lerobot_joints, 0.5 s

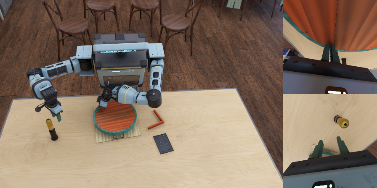R joints 115 71 -70 106 -86 107 -100, 456 -414 247, -1 0 -100, -71 -71 0, 44. L joints 109 -4 -99 114 64 -63 27, 270 -176 92, 0 -45 -89, 99 -9 4, 6. Torso joints 390. Base. Camera 1505 -17 1495, -70 8 -71, 9 100 3
{"right_j1.pos": 114.9, "right_j2.pos": 71.3, "right_j3.pos": -69.5, "right_j4.pos": 106.1, "right_j5.pos": -86.0, "right_j6.pos": 107.3, "right_j7.pos": -100.0, "right_grip.pos": 40, "left_j1.pos": 109.1, "left_j2.pos": -4.0, "left_j3.pos": -98.9, "left_j4.pos": 113.9, "left_j5.pos": 64.1, "left_j6.pos": -62.9, "left_j7.pos": 26.8, "left_grip.pos": 5, "t1.pos": 389.7, "forward.pos": 0.0, "left.pos": 0.0, "turn_left.pos": 0.0}

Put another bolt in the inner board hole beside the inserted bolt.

{"right_j1.pos": 114.9, "right_j2.pos": 71.3, "right_j3.pos": -69.5, "right_j4.pos": 106.1, "right_j5.pos": -86.0, "right_j6.pos": 107.3, "right_j7.pos": -99.9, "right_grip.pos": 40, "left_j1.pos": 109.3, "left_j2.pos": -4.2, "left_j3.pos": -98.9, "left_j4.pos": 113.8, "left_j5.pos": 64.4, "left_j6.pos": -63.3, "left_j7.pos": 26.7, "left_grip.pos": 19, "t1.pos": 389.7, "forward.pos": -0.1, "left.pos": 0.2, "turn_left.pos": 0.0}
